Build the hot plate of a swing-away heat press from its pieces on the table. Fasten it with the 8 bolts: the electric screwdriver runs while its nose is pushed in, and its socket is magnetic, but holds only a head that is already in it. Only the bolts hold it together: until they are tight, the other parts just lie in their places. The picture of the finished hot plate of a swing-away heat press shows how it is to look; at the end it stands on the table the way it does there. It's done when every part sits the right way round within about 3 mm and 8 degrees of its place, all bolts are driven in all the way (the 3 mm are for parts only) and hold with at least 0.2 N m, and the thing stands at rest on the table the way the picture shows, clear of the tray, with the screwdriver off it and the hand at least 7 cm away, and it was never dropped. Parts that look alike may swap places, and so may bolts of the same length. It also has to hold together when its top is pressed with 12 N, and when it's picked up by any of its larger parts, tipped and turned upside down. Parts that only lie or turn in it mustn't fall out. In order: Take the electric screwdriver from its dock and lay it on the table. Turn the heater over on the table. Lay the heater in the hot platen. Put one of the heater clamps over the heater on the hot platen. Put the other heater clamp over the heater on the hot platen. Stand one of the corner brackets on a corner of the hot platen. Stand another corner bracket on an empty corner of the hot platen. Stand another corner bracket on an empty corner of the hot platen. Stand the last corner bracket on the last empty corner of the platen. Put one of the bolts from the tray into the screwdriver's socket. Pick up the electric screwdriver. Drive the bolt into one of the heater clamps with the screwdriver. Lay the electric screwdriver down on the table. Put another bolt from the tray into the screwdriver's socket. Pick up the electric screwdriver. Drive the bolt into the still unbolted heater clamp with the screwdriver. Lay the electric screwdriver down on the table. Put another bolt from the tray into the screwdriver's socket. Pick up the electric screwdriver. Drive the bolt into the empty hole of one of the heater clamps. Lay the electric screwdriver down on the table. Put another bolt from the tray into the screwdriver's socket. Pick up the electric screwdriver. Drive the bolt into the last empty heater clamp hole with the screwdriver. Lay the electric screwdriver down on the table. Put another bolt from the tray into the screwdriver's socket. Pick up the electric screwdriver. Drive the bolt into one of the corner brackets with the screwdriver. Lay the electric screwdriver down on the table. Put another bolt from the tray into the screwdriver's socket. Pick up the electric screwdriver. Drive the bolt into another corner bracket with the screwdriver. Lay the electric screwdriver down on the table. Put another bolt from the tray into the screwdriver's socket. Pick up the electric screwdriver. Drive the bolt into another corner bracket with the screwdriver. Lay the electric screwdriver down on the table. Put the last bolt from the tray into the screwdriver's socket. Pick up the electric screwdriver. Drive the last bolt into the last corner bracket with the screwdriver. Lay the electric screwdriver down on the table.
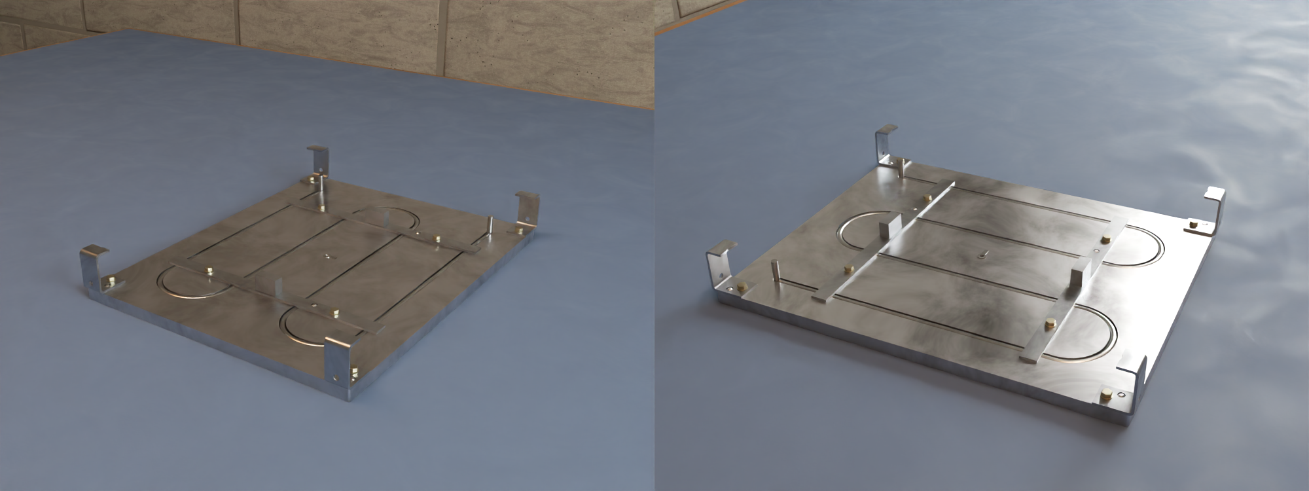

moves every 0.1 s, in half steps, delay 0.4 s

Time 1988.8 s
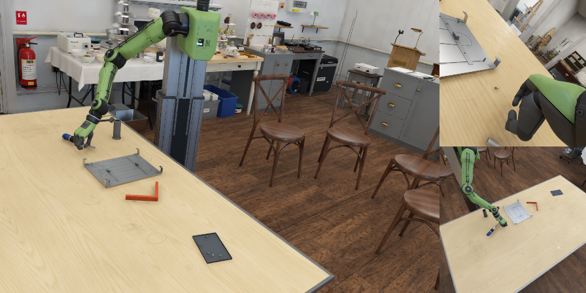C524 R366720682488599500459495409003t518534607i518560608m506543574r490540566e383622758

R505488497498536502500
R505490497498538502500
R506490499496538501500
R510490500494538501500
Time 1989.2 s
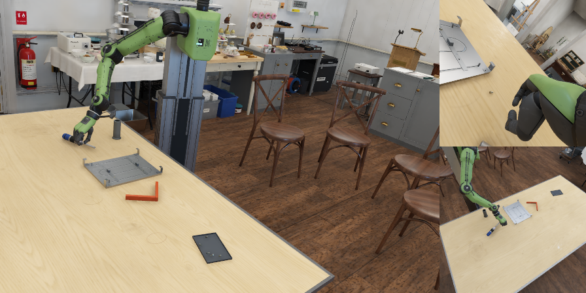C524 R366713682488599500454494411003t518534607i518560608m506543574r490540566e379617758

R513490496494536499500
R515492496494536499500
R517494497494538499500
R519496497492538499500
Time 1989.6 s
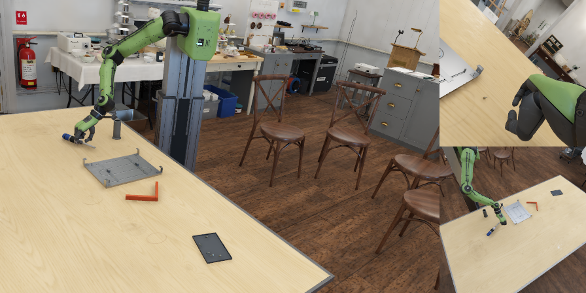C524 R367711682487599501432492427003t518534607i518560608m506543574r490540566e381619757

R521494496492536497500
R523496498492536497500
R523496498494536497500
R524498500494536497500
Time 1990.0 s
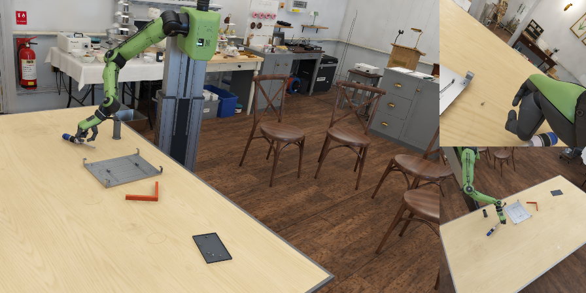C524 R370709681488599500415489448003t518534607i518560608m506543574r490540566e384623755

R528498501494536497500
R530498501494538497500
R531498499494538497500
R533500500494538497500
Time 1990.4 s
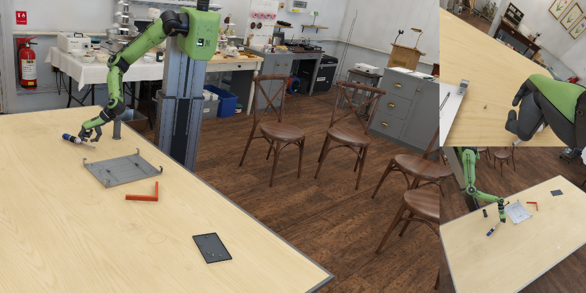C524 R375709680489599497404489473003t518534607i518560608m506543574r490540566e389628753

R534502504496536497500
R537504506498536498500
R539506511498538498500
R541508511498538500500
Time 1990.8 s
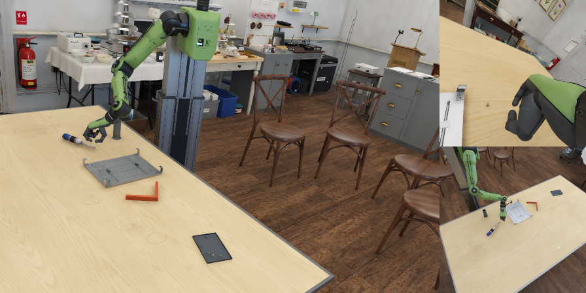C524 R381708680490599495400490500003t518534607i518560608m506543574r490540566e396633749

R545510512500538500500
R547512512502536498500
R546514516504532501500
R534510514504524501500
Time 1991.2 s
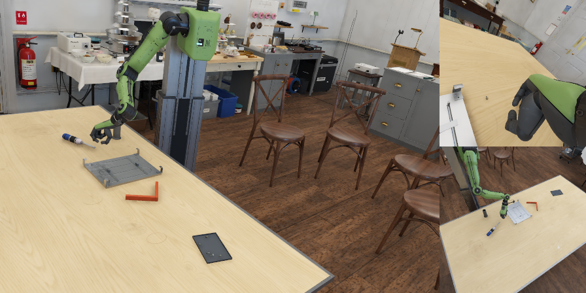C524 R389709681491599495404492527003t518534607i518560608m506543574r490540566e403638745

R517504507502512500500
R504502501
hold
hold
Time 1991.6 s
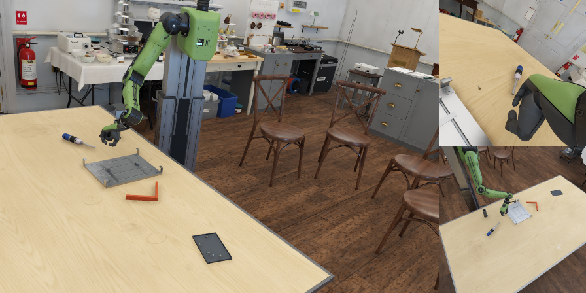C524 R398712684490599499414492550003t518534607i518560608m506543574r490540566e412642740

hold
hold
R500500502 B507500494
R490502509500502502500 B519500481
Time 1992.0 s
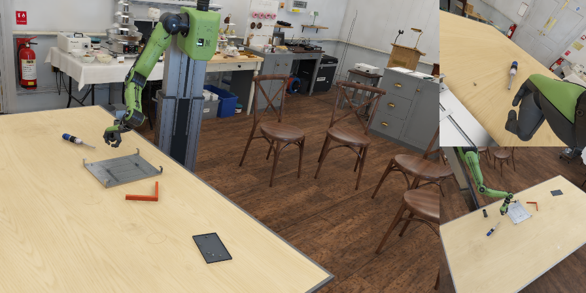C524 R400712685490599500417492555003t518534607i518560608m506543574r490540566e414643739

R479506517501506506500 B534499466
R472510522503508509500 B546498453
R471512526503510509500 B556497445
R475510526503508509500 B561497440
R484506522501506506500 B562497439
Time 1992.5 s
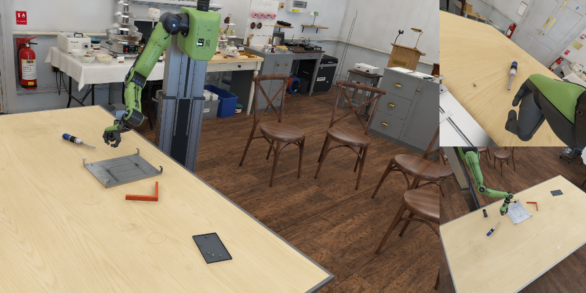C524 R398712685489599500418491557003t518534607i518560608m506543574r490540566e414643738

R492502511 B559497441
R498500502500500500500 B553497447
R504496490500498498500 B543498459
R510492479497494495500 B529499473
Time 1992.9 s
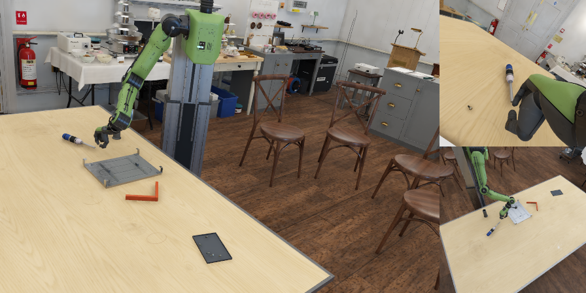C524 R385714684484599505433486573003t518534607i518560608m506543574r490540566e412642731

R517490470495492493500 B514499488
R520488467495492491500
R519488471495492493500
R514494480497494495500
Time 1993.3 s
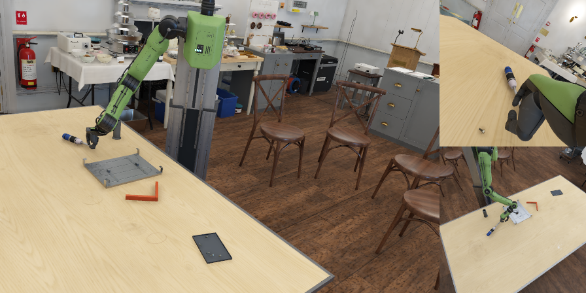C524 R376715679484598508445485582003t518534607i518560608m506543574r490540566e410642722

R508500487
R503500492500500498500
hold
hold
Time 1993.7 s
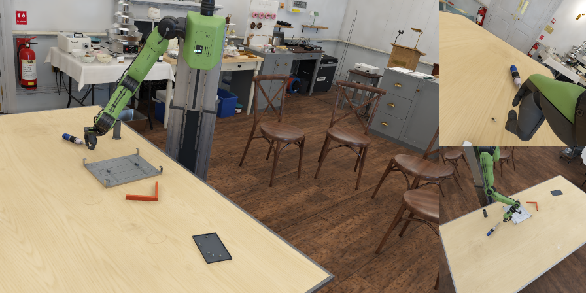C524 R378712671489599504442490581003t518534607i518560608m506543574r490540566e410643717

hold
hold
R502500498
R500500500
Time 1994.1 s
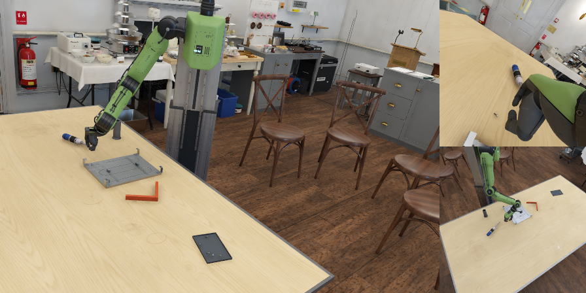C524 R379712669490599504441491580003t518534607i518560608m506543574r490540566e411643716

hold
hold
hold
hold
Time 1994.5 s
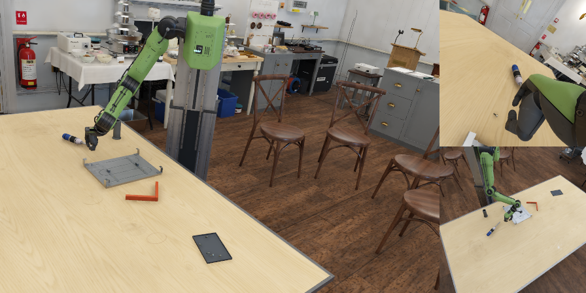C524 R379712670490599504441491580003t518534607i518560608m506543574r490540566e411643716

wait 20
R500504500
R498512498500500498500
R495522495501500496500
R493534495501500494500
R495538495501500494500
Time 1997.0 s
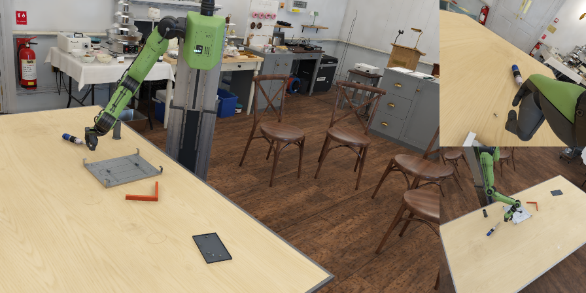C524 R379712670490599504441491580003t518534607i518560608m506543574r490540566e411643716

R496532497501500494500
R496524497501500496500
R498520500
R498514500500500498500
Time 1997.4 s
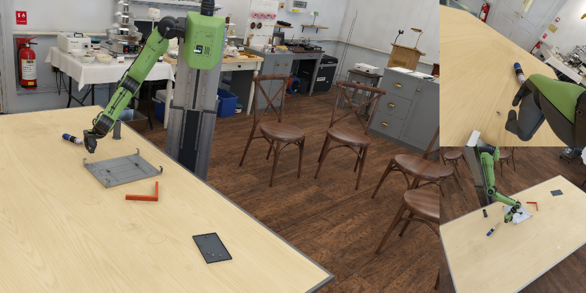C524 R378717669493600504441492580003t518534607i518560608m506543574r490540566e412643713

hold
hold
hold
hold
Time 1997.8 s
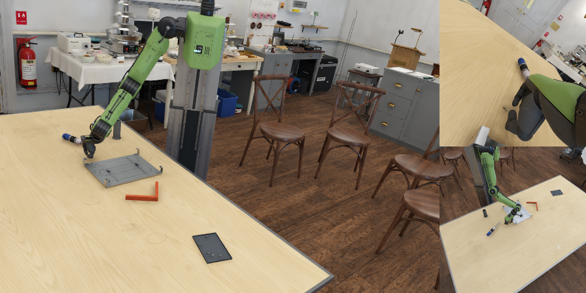C524 R377723668496600505441494580003t518534607i518560608m506543574r490540566e413643709

hold
hold
hold
hold
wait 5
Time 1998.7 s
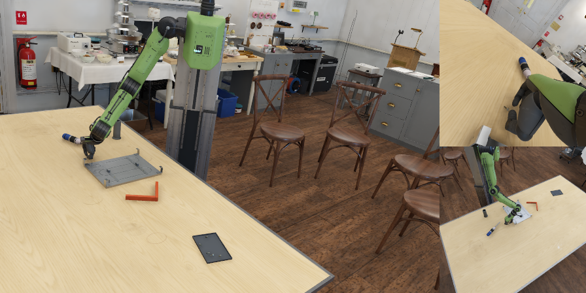C524 R377723669497600505440494580003t518534607i518560608m506543574r490540566e414643709

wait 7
R498502498500504502500
R494504497499508504500
R490506496499510504500
R491506494500510502500
R493508495
R496506497
R498504500
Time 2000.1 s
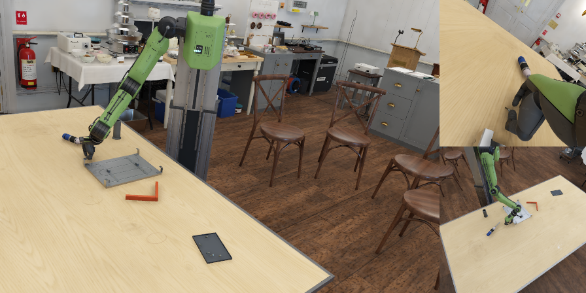C524 R376724668496600505444494582003t518534607i518560608m506543574r490540566e414643707

R500500500500500500500
hold
hold
hold
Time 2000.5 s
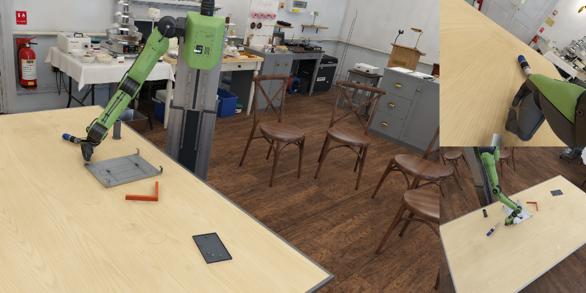C524 R375725667496600505447494584003t518534607i518560608m506543574r490540566e414642703

hold
R500502500
R500506498500502498500
R500506498
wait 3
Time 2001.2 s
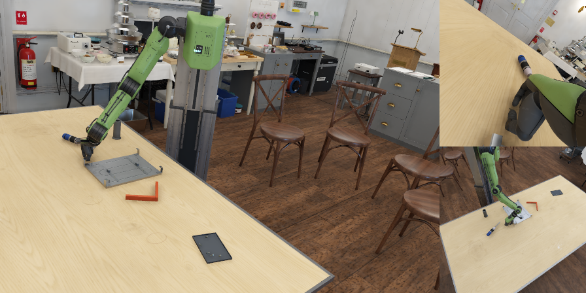C524 R375725668496600505447494584003t518534607i518560608m506543574r490540566e414642703

hold
Rt500501500i500499500
Rt500505500i501495500
hold
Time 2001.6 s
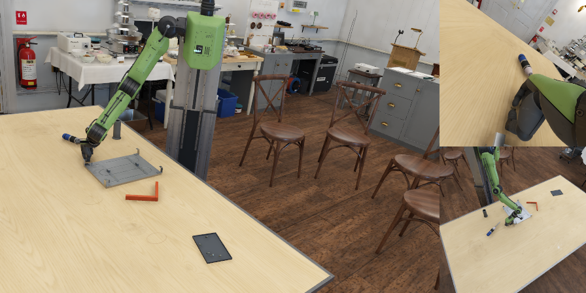C524 R375726667497600505447494585003t518534606i518560608m506543574r490540566e414641701

Ri501495500
Ri500495500
Ri500495500
Rt500498499i500499499
Rt500501498i500498498m500500499r500500499
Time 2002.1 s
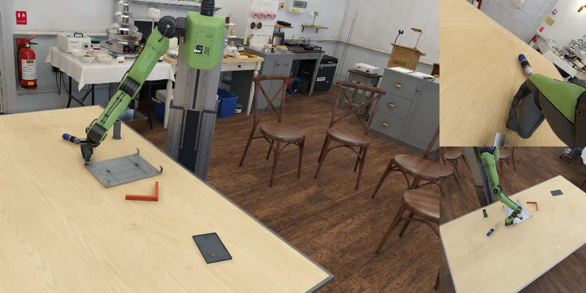C524 R375726667497600505447494585000t518538606i519556608m506543574r490540566e414641701

Rt500504498i501496497m500500497r500500497
hold
Rm500500497r500500497
Rm500500497r500500497
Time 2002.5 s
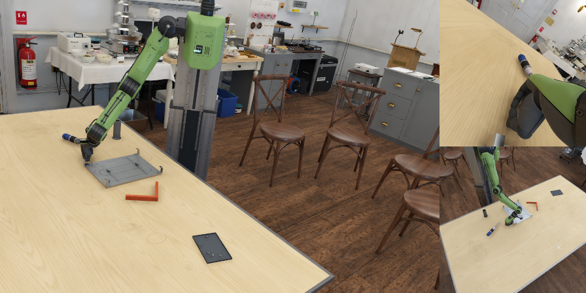C524 R375726667496600505447494585000t518538606i519553608m506543574r490540566e414641701

Rm500500497
Rm500500497r500500497
Rm500500497r500501498
Rm500500497r500501498
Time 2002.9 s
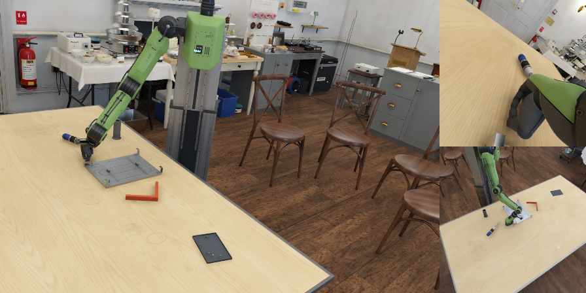C524 R375726667497600505447494585000t518539606i519552608m506543570r490540562e414641701

Rm500501498
Rm500501498r500501499
R500498500
R500496500r500501499
R500492500
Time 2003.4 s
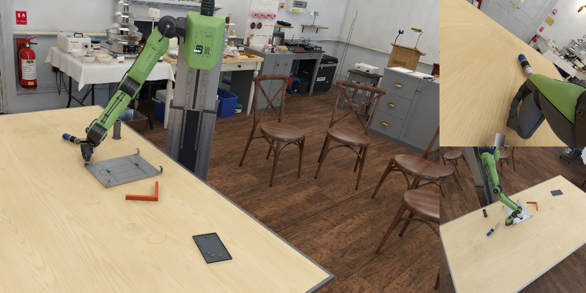C524 R375726667497600505447494585000t518539606i519552608m506544566r490541559e414641701

R500486500502500502500
R500484500
R500488500
R500492500
hold
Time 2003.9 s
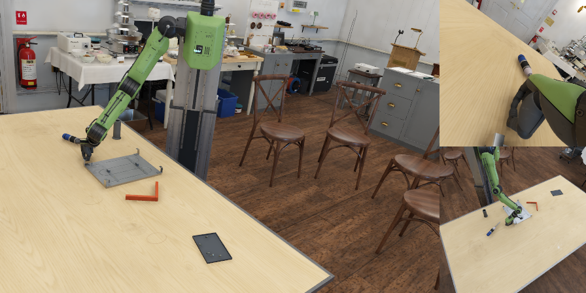C524 R375726667496600505447494585000t518539606i519552608m506545564r490542557e414641702

R500498500500500500500
hold
hold
hold
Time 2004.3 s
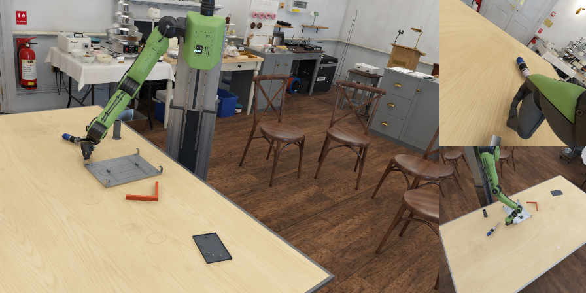C524 R375723667495600506447492585000t518539606i519552608m506545564r490542557e413641703

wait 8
Rt501503498
hold
hold
hold
hold
hold
R502492500
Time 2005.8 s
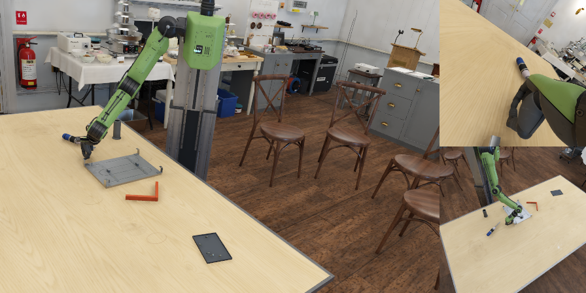C524 R375723667495600506447492585000t518539606i519552607m506545564r490542557e413641703

R502472502504500503500
R500462502504496503500
R496468499500484500500
R492478497497472495500
R492484499497464493500
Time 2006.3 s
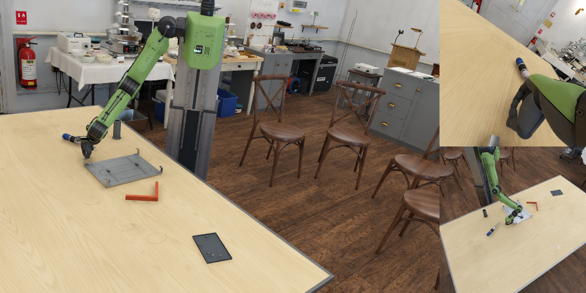C524 R375722667495600506447492584000t518539606i519552607m506545564r490542557e413641704

R494488501497462493500
R493490503497464493500
R493490503499464496500
R494490501499464496500
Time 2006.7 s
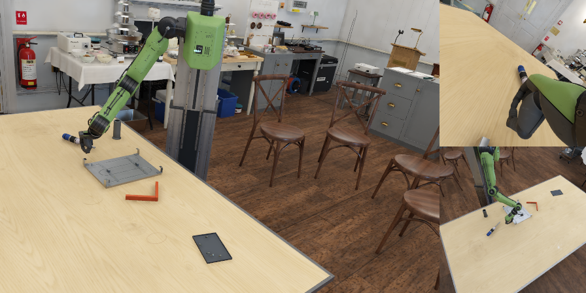C524 R374715667495600506436492576000t518539606i519552607m506545564r490542557e411642710

R495490503498464498500
R495490503498464498500
R495492503498462498500
R495490503500462498500
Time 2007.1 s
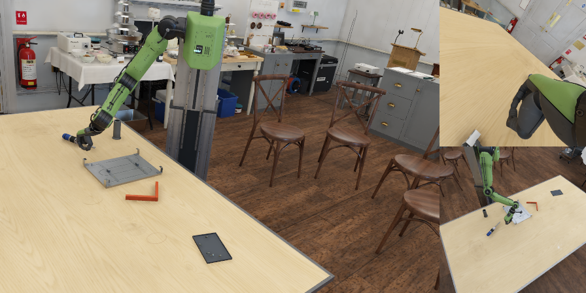C524 R373713668497600503418496557000t518539606i519552607m506545564r490542557e407641720

R497492504500464498500
R497492504500464498500
R499492504500464498500
R501492504502462500500
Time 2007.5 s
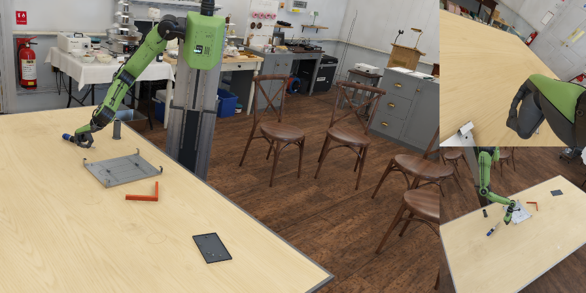C524 R372711669498600502405498533000t518539606i519552607m506545564r490542557e403638728

R501492506502462500500
R501494506502464500500
R503494507502464500500
R505494507502464500500
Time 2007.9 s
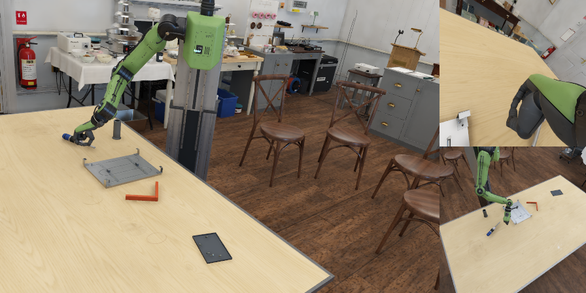C524 R371709670498600502400498507000t518539606i519552607m506545564r490542557e399635735

R505494507502464500500
R505496509504464501500
R505498509504462501500i500497499
R504500511504464501500
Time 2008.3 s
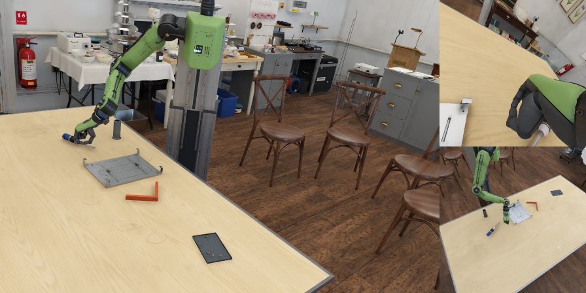C524 R371708671497600504402498480000t518539606i519552607m506545564r490542557e395630741

R506500513504464501500
R507502515504464499500
R507504517504464499500
R509508520506464499500i501497498
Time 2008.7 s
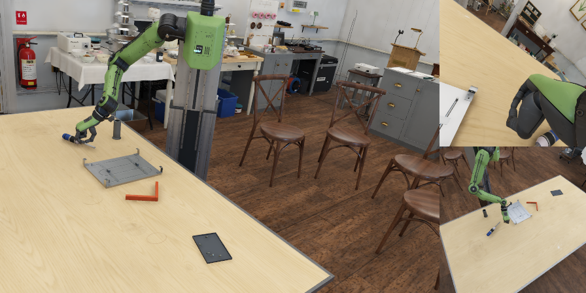C524 R372707673496600506411499454000t518539606i519552608m506545564r490542557e391624746

R508510524506464499500
R511514528505464497500
R513518533505464497500
R512520539505466497500
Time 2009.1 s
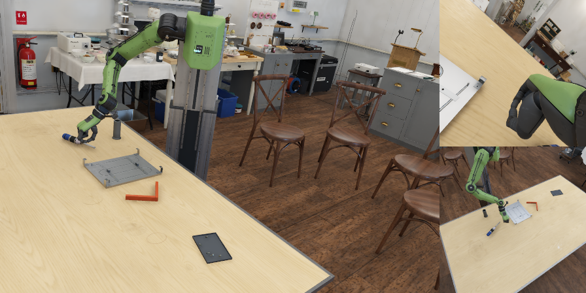C524 R373708676494600508426501433000t518539606i519552608m506545564r490542557e387619750

R508518534505474497500
R504510521502486498500
hold
hold
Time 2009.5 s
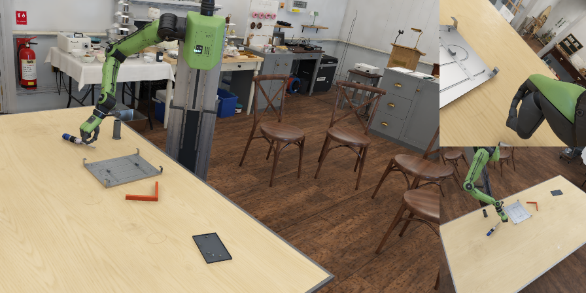C524 R375711682493599510446505416000t518539606i520552608m506545564r490542557e385614753

hold
hold
hold
hold
hold
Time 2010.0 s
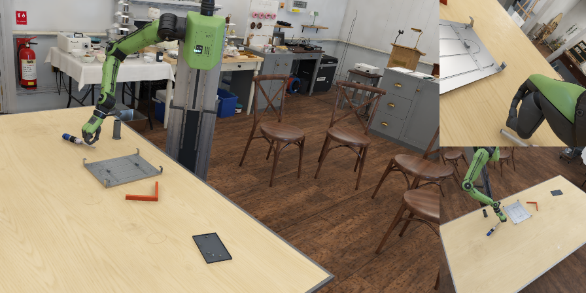C524 R376713686493599511454507411000t518539606i520552608m506545564r490542557e385612755

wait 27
R504502503
R509506506500498500500
R514514513502498498500
R519520521502498498500
R520524524504498499500
R518524523504498499500
R513524518502498498500
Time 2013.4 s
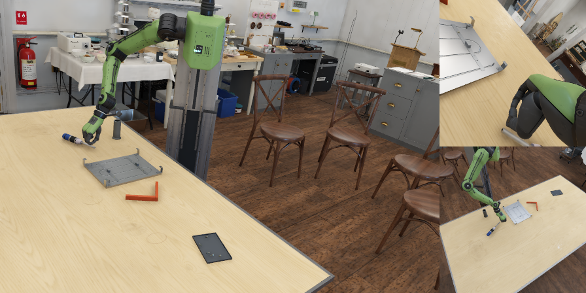C524 R376713686494599511454507411000t518539606i520552608m506545564r490542557e385613756

R506522515
R500518510
R497514506
R496508501t500504498
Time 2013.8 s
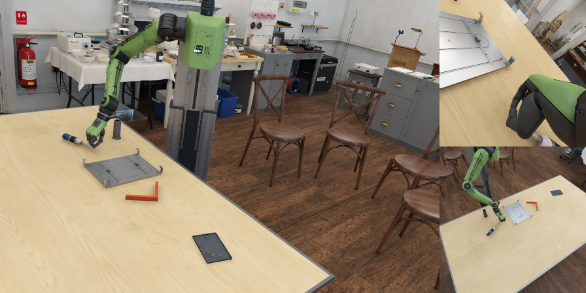C524 R380718691495599514456510411000t518539606i520552608m506545564r490542557e390617759

hold
hold
hold
hold
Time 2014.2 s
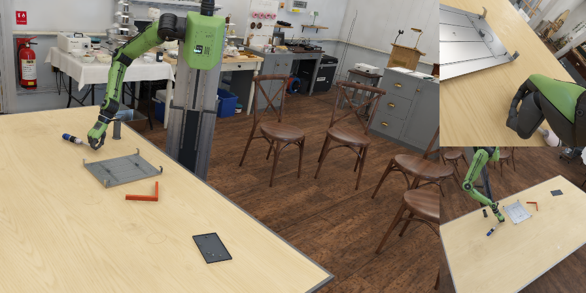C524 R381722693495599514456510411000t518539606i520552608m506545564r490542557e392619760

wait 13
R498500502
R493500503
R491500503
R491500503
R493500503
